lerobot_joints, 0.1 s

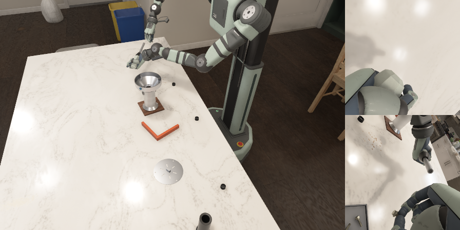R joints 123 32 -34 109 -52 -5 -87, 404 -357 868, 6 -1 -100, 65 76 3, 0, tips 15 35 89, 16 46 91, 6 38 53, -8 36 47. L joints 38 -8 116 65 -13 45 42, 608 -150 876, 94 -34 8, -4 11 99, 0, tips 30 -50 88, 16 -30 66, 4 -28 63, -8 -24 59. Torso joints 765. Base. Camera 732 1052 1613, -23 -68 -70, -95 32 -1
{"right_j1.pos": 122.8, "right_j2.pos": 32.2, "right_j3.pos": -33.6, "right_j4.pos": 108.8, "right_j5.pos": -52.3, "right_j6.pos": -4.7, "right_j7.pos": -86.9, "right_grip.pos": 0, "right_thumb_x.pos": 15.1, "right_thumb_y.pos": 35.3, "right_thumb_z.pos": 89.3, "right_index_x.pos": 16.3, "right_index_y.pos": 45.5, "right_index_z.pos": 90.8, "right_middle_x.pos": 5.8, "right_middle_y.pos": 37.6, "right_middle_z.pos": 52.8, "right_ring_x.pos": -8.4, "right_ring_y.pos": 35.8, "right_ring_z.pos": 47.0, "left_j1.pos": 38.1, "left_j2.pos": -7.8, "left_j3.pos": 116.5, "left_j4.pos": 64.7, "left_j5.pos": -12.7, "left_j6.pos": 45.3, "left_j7.pos": 41.7, "left_grip.pos": 0, "left_thumb_x.pos": 30.2, "left_thumb_y.pos": -49.5, "left_thumb_z.pos": 87.9, "left_index_x.pos": 16.4, "left_index_y.pos": -30.4, "left_index_z.pos": 65.6, "left_middle_x.pos": 4.4, "left_middle_y.pos": -27.9, "left_middle_z.pos": 62.7, "left_ring_x.pos": -7.6, "left_ring_y.pos": -24.3, "left_ring_z.pos": 58.9, "t1.pos": 764.9, "forward.pos": 0.0, "left.pos": 0.0, "turn_left.pos": 0.0}

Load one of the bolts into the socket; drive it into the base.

{"right_j1.pos": 127.5, "right_j2.pos": 30.4, "right_j3.pos": -33.6, "right_j4.pos": 116.3, "right_j5.pos": -48.0, "right_j6.pos": 6.0, "right_j7.pos": -78.1, "right_grip.pos": 0, "right_thumb_x.pos": 16.7, "right_thumb_y.pos": 44.3, "right_thumb_z.pos": 83.8, "right_index_x.pos": 17.7, "right_index_y.pos": 36.3, "right_index_z.pos": 84.7, "right_middle_x.pos": 5.8, "right_middle_y.pos": 37.7, "right_middle_z.pos": 52.7, "right_ring_x.pos": -8.4, "right_ring_y.pos": 35.9, "right_ring_z.pos": 47.0, "left_j1.pos": 38.1, "left_j2.pos": -7.9, "left_j3.pos": 116.9, "left_j4.pos": 64.9, "left_j5.pos": -12.1, "left_j6.pos": 45.7, "left_j7.pos": 41.8, "left_grip.pos": 0, "left_thumb_x.pos": 28.6, "left_thumb_y.pos": -59.8, "left_thumb_z.pos": 82.7, "left_index_x.pos": 15.9, "left_index_y.pos": -36.4, "left_index_z.pos": 42.6, "left_middle_x.pos": 4.8, "left_middle_y.pos": -34.9, "left_middle_z.pos": 40.8, "left_ring_x.pos": -8.1, "left_ring_y.pos": -33.9, "left_ring_z.pos": 37.4, "t1.pos": 765.0, "forward.pos": -0.1, "left.pos": 0.0, "turn_left.pos": 0.0}
